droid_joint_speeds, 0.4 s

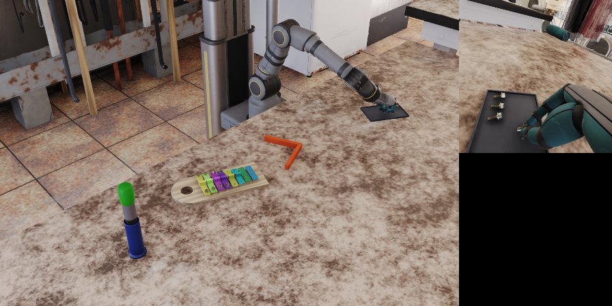R joints -1 16 3 95 49 52 -42, 509 169 25, -23 42 -88, 86 50 1, 0, tips 14 31 105, 14 49 105, 5 37 60. Torso joints 260. Base. Camera 1354 -1260 967, -63 52 -58, 65 76 -3

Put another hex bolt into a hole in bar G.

[-0.19, -0.14, -0.02, 0.08, -0.44, -0.27, 0.20, 1.00, 0.000, 0.000, 0.000, 0.000, 0.000, 0.000, 0.000, 0.000, 0.000, 0.000, 0.000, 0.000, 0.000]
